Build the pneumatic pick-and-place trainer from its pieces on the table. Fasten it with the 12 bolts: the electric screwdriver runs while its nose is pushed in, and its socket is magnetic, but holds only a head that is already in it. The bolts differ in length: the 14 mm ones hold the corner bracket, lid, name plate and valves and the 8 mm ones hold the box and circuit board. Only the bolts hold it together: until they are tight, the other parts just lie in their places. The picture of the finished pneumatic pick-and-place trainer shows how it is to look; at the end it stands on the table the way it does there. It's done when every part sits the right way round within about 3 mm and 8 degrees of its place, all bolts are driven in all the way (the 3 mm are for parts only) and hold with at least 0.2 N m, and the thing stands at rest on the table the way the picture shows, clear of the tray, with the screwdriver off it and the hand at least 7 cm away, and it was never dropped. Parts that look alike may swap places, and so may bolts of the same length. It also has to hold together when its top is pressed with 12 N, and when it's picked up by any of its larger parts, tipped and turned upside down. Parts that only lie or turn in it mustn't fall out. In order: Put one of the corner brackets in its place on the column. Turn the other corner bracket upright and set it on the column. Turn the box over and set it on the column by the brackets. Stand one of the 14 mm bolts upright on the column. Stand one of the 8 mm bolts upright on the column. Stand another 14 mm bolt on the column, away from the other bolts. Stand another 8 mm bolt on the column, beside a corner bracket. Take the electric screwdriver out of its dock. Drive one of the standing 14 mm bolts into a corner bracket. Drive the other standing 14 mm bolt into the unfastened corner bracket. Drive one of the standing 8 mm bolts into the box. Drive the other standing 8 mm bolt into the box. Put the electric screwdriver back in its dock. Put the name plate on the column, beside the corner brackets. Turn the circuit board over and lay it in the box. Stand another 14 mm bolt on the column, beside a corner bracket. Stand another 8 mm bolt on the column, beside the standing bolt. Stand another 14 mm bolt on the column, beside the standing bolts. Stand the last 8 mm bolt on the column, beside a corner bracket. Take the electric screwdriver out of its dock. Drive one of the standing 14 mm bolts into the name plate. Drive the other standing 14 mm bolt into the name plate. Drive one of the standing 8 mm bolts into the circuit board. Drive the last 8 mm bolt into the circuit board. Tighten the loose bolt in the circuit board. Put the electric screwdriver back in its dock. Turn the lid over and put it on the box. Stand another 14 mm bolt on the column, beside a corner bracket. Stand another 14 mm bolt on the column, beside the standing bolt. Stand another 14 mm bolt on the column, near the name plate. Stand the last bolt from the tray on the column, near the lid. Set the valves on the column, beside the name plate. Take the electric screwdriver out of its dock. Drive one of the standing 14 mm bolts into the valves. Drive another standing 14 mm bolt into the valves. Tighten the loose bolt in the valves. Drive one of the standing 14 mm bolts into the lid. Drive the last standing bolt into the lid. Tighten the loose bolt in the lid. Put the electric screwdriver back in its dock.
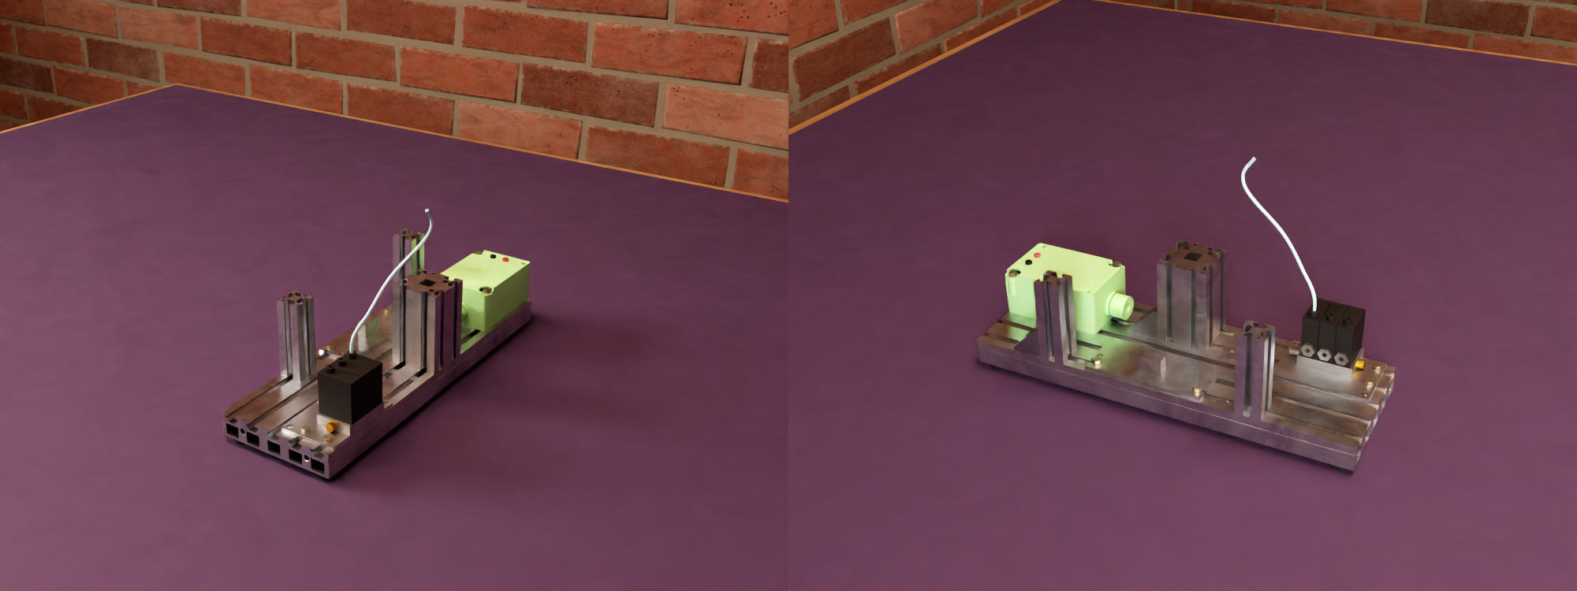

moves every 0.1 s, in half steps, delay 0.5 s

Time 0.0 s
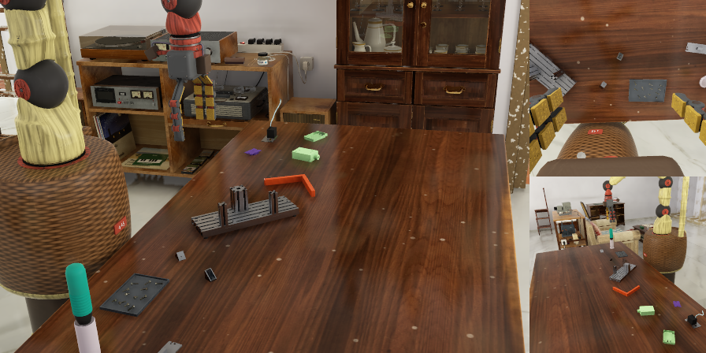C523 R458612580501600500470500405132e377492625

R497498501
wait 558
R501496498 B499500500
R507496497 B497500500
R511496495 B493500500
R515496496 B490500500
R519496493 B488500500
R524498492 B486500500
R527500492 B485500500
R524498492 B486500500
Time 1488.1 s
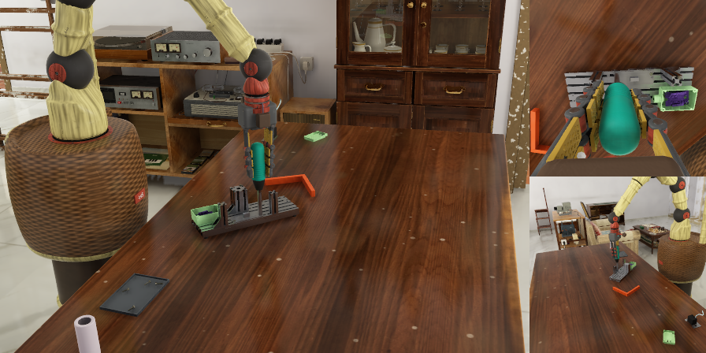C523 R490663644498600499409498459036e420519667

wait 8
R496506499
R496490499
R496466499
R491452496
R482448491501500503500
R468450479501500510500
R460448466502500516500
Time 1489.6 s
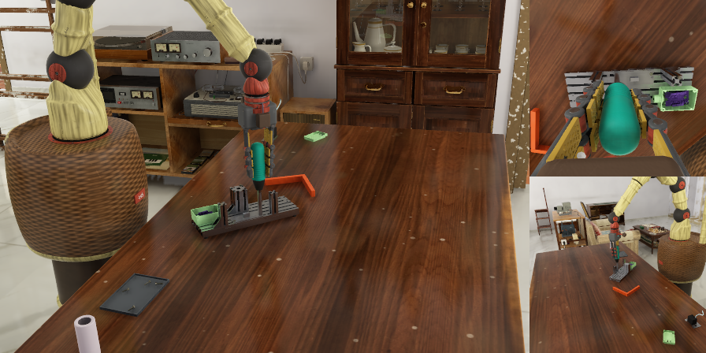C523 R490663644498600499409498459036e420519667

R449446457501500520500
R441450451503500521500
R443462455501500517500
R454474465501500510500
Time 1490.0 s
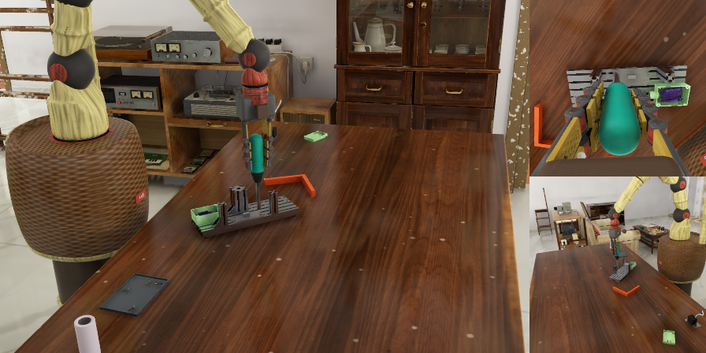C523 R488655643497600499409497459036e414514668

R468490476500500507500
R480504487
R490508493
hold
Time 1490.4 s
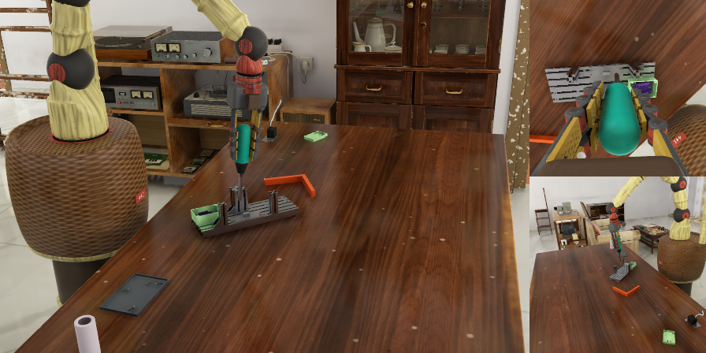C523 R478645634484599500410486458036e411511665

hold
hold
hold
hold
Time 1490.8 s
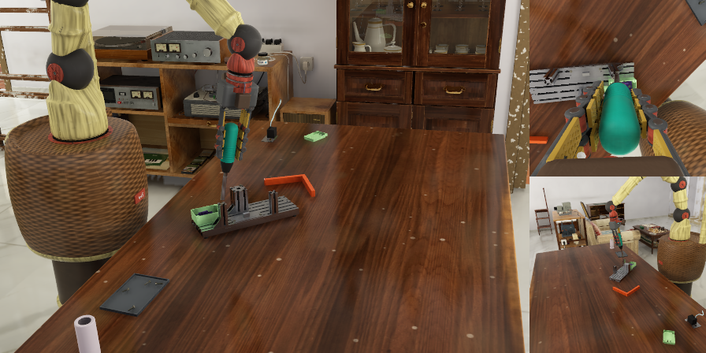C523 R472645630480598501411482458036e410512664

R498496499501500498500
hold
hold
hold
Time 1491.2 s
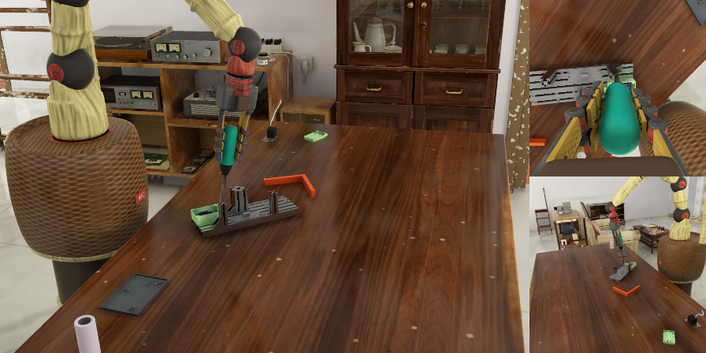C523 R472645630480598500411482458036e410512664

R499494502
hold
hold
hold
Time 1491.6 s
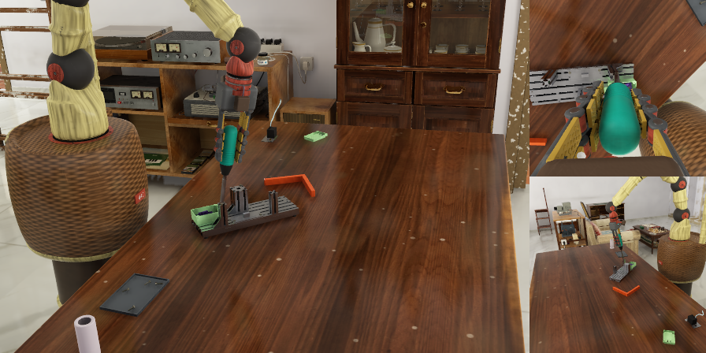C523 R472645630481598501411483458036e410511663

hold
hold
hold
hold
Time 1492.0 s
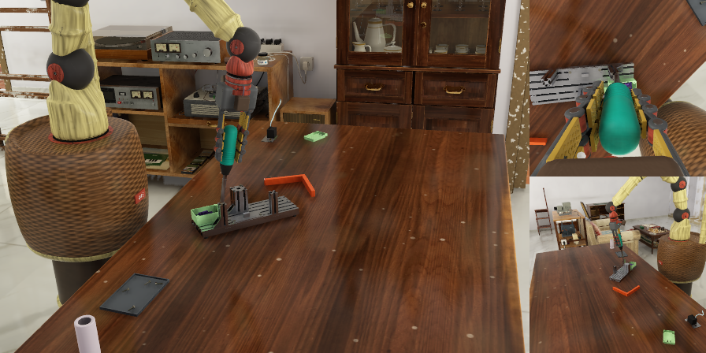C523 R472645630481598501411483458036e410511664

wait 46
R498498499
R498500499
R498500499
R498498499
R498498499
R497500501
hold
R497498501
R497498501
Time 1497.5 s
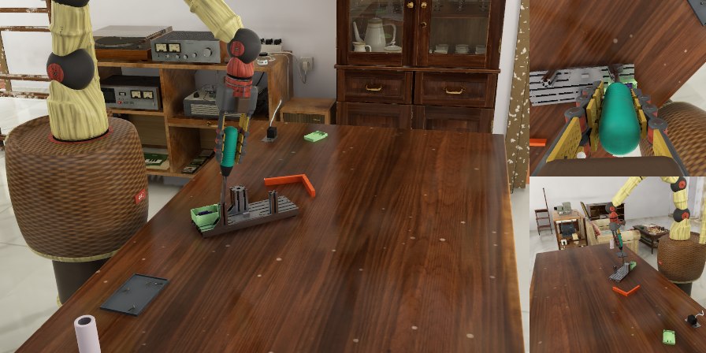C523 R472646630481598501411483458036e410512663

R497500501
R497494501
hold
hold
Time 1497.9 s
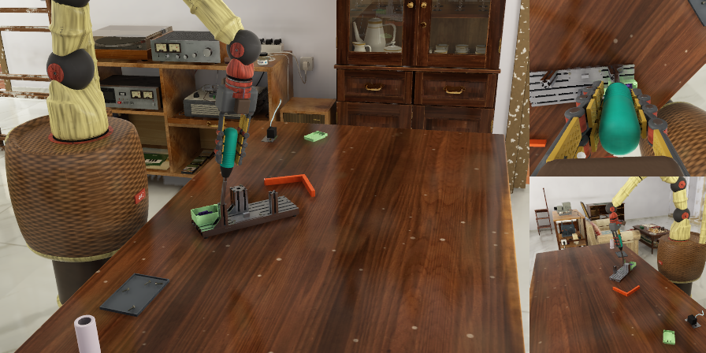C523 R472647630481598501411483458036e410512663

hold
hold
R498496499
hold
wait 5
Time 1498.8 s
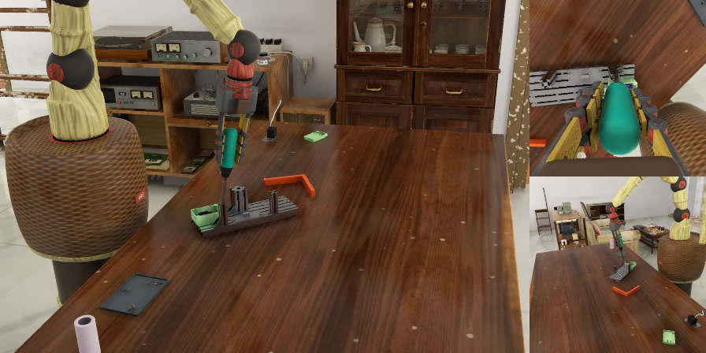C523 R472647630481598501411483458036e410512663

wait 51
R497496501498500499500
R496496499497500498500
hold
R496498499
R491496499497500493500
R481496500497500486500
R473494501497500479500
R468496501497500476500
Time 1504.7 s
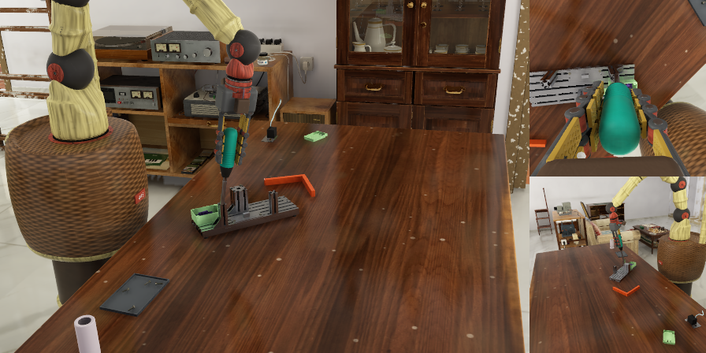C523 R472647630482598500411483458036e410512663

R476496501496492481500
R488496499497476491500
R498498499498464499500
R501498498499458502500
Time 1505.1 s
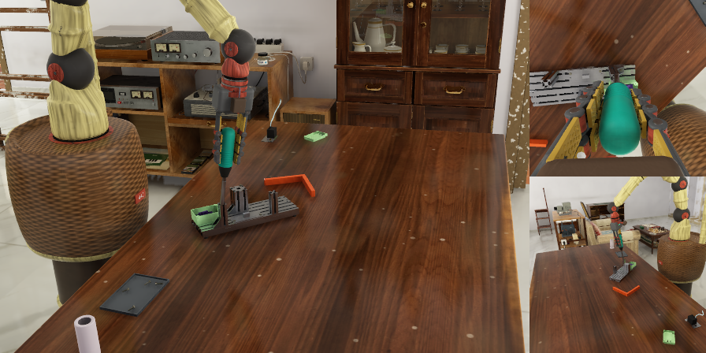C523 R469647630490599500410491458036e404509665

R500498500498458499500
R497496501497458498500
R497492501498460499500
R498494499498460499500
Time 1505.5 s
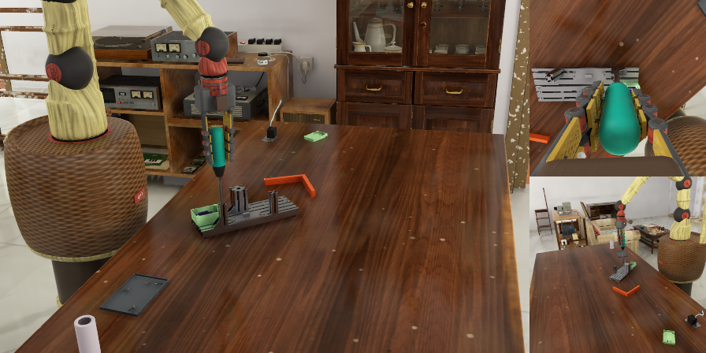C523 R466646631499600499416498446036e398506667

R498496499498460499500
R500498500498458499500
R500498500498458499500
R500498500498460499500
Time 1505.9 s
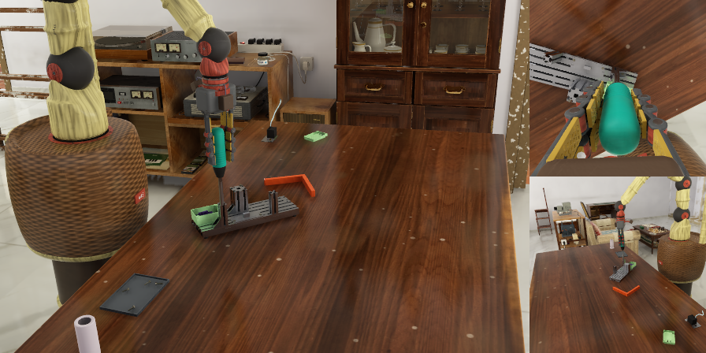C523 R466647631499600498433498426036e397506667

R498496499498460499500
R497498501498460499500
R497498501498460499500
R497496501498460499500
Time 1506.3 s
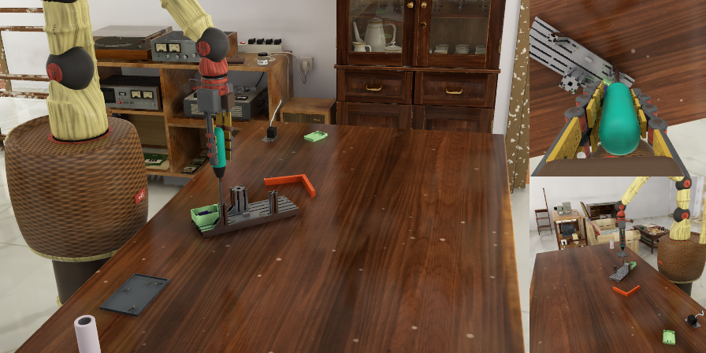C523 R466647632500600498457498410036e397506667

R498496499498458499500
R498496499498458499500
R498498499498460499500
R497498501498460499500
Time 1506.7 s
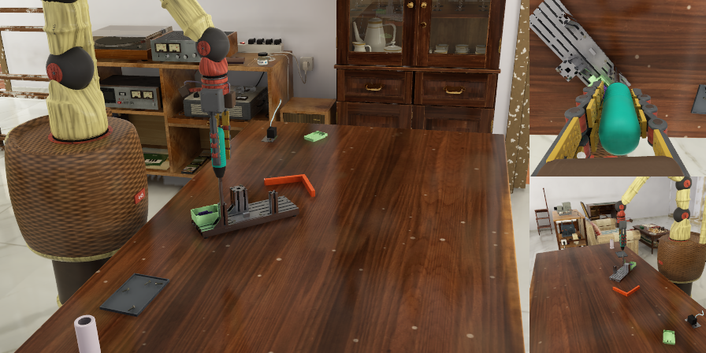C523 R465647632500600498484498401036e397506668

R497496501498468499500
R498496499498484499500
hold
hold
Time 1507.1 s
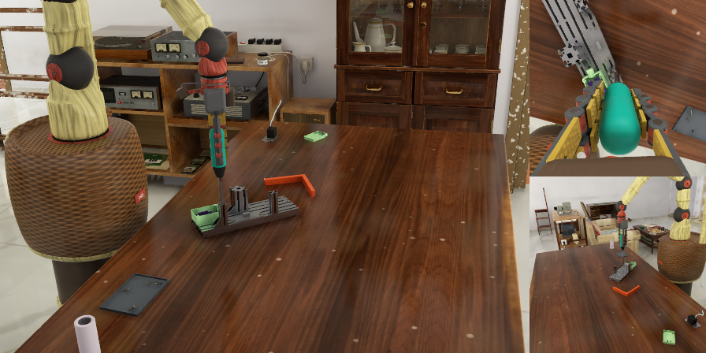C523 R465647632501600499518499402036e397506668

hold
hold
hold
hold
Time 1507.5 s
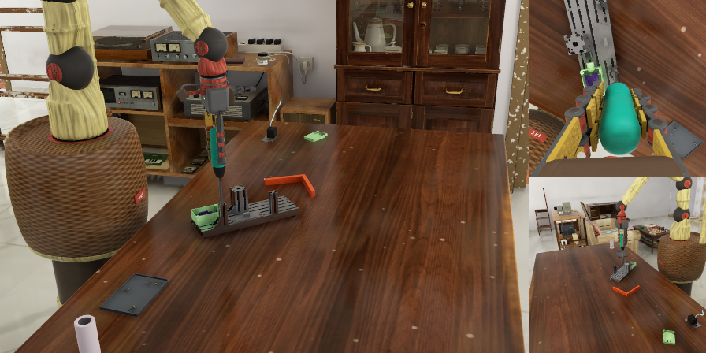C523 R465647632501600499532499405036e397506668

hold
hold
hold
R500492500
R500474500
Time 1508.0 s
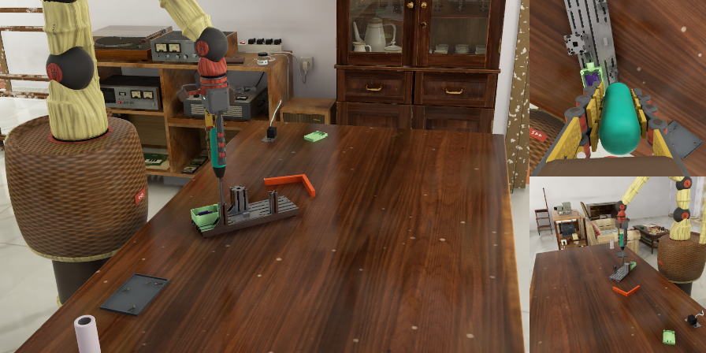C523 R465647632501600499531499405036e397506668

R500458500
R497456501498502499500
R493470507500512500500
R490478512500532500500
R486484517500552500500
R486492522500562500500
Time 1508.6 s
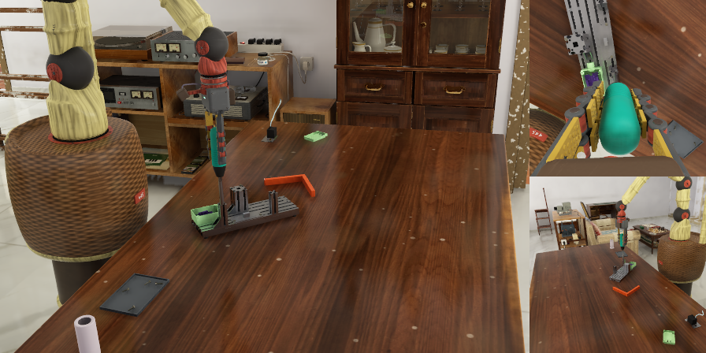C523 R465643632502600498531498405036e394504669

R485500523500566500500
R486510522502566501500
R487514520503566499500
R488516518501568498500
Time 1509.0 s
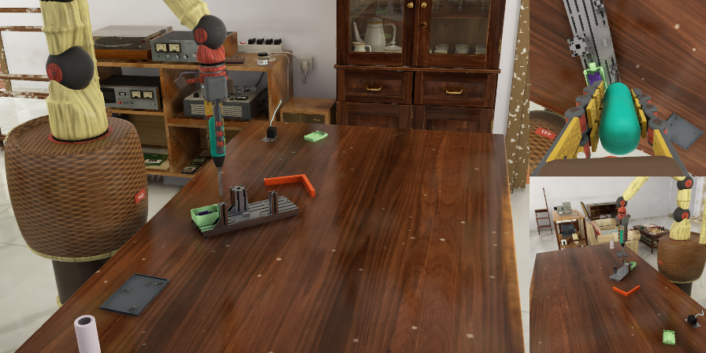C523 R464639634502600498517498401036e391502671

R489516517500568500500
R490516512500566500500
R491518511500566500500
R491520511500566500500
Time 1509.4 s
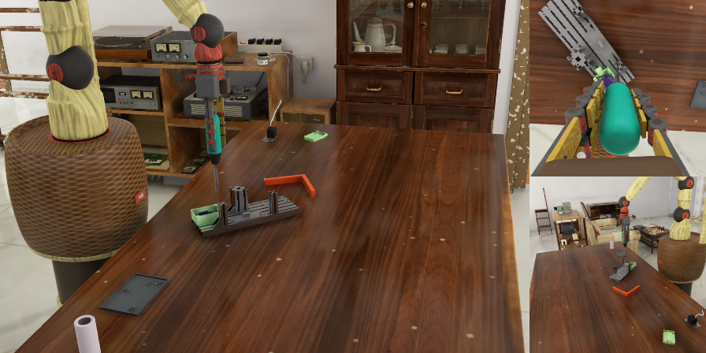C523 R462641639500600498465498406036e391502673

R491522511500560500500
R492526509500538500500
R493530507500516500500
R496534502501504498500
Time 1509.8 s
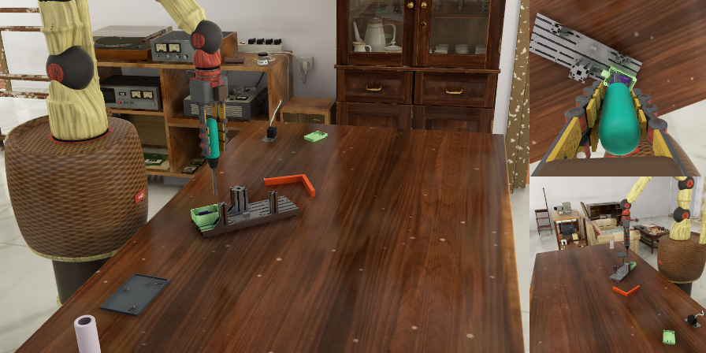C523 R461645641499600498430498429036e392503673

R496532499
R496518499
hold
hold
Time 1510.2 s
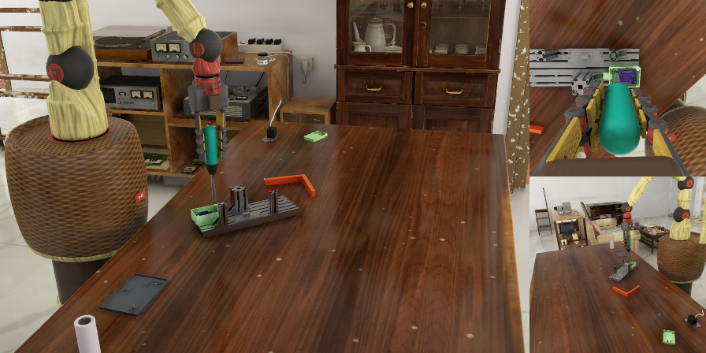C523 R459651642498600498410497458036e395505672

hold
hold
hold
hold
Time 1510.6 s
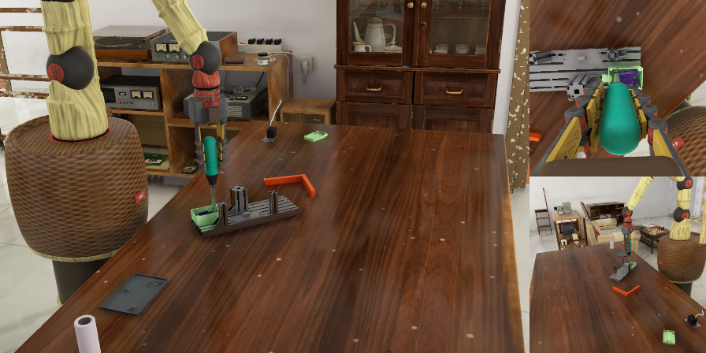C523 R459657643498600499409498458036e397507670

hold
hold
hold
hold
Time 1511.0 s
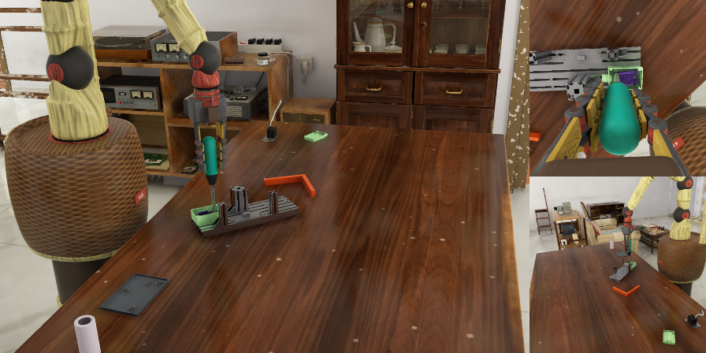C523 R459657643498600498409498458036e397507670

hold
hold
hold
hold
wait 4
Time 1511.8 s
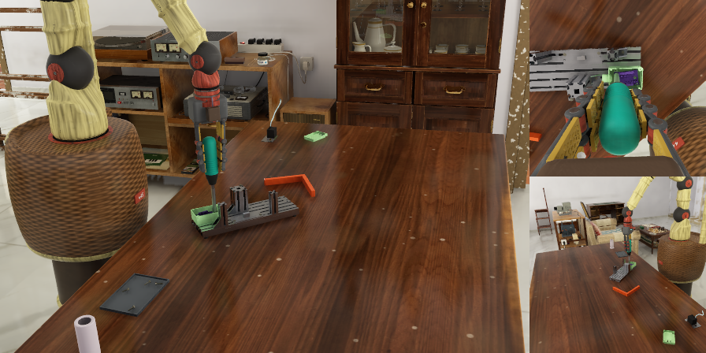C523 R459657643498600498409498458036e397507670

hold
hold
hold
hold
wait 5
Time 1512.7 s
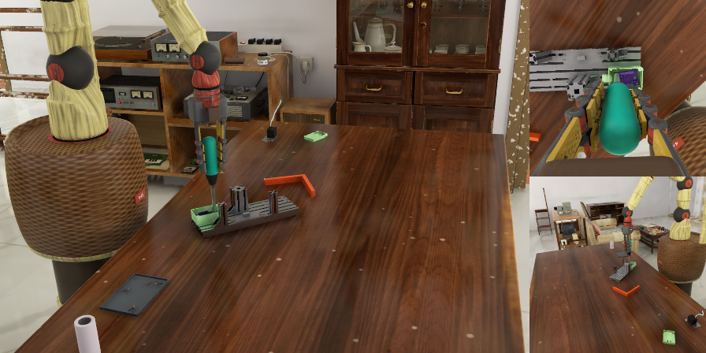C523 R459657643498600498409498458036e397507670

hold
hold
hold
hold
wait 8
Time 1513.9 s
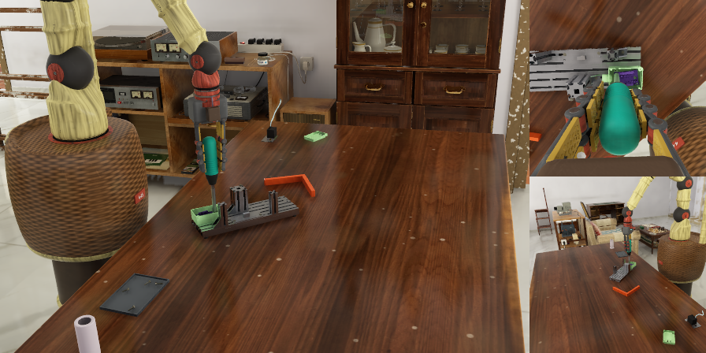C523 R459657643498600498409498458036e397507670

hold
hold
hold
hold
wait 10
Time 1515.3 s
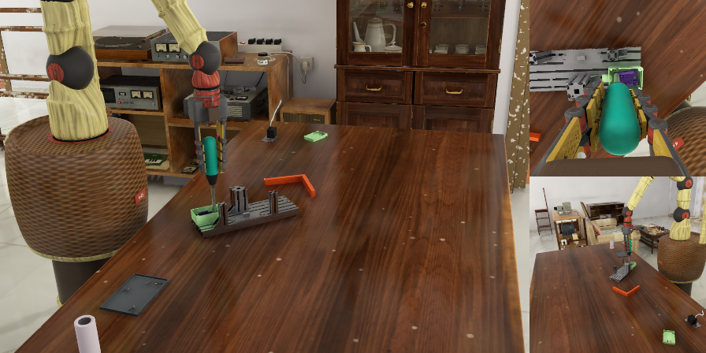C523 R459657643498600498409498458036e397507670

hold
hold
hold
hold
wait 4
